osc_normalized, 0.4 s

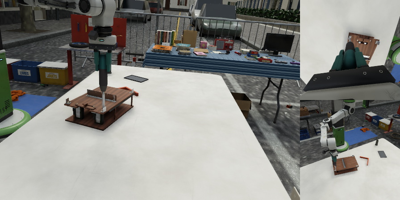R 770 -424 1023, 1 0 -100, -99 -11 -1, 32. Base. Camera 1051 -1332 1266, -9 93 -36, 99 12 7

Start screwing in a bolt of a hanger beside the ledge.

[0.009, 0.004, 0.000, 0.010, -0.007, -0.417, 1.00, 0.000, 0.000, 0.000]
